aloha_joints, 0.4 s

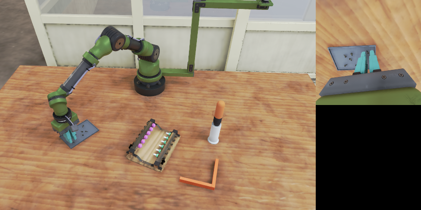R joints 25 48 -18 79 -2 66 59, 413 -304 35, 0 0 -100, 83 -55 0, 12. Camera 1109 109 884, -74 -4 -68, -6 100 0
[0.435, 0.837, -0.318, 1.372, -0.032, 1.154, 1.026, 0.13]

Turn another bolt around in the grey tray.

[0.442, 0.862, -0.301, 1.376, -0.023, 1.116, 0.997, 0.13]
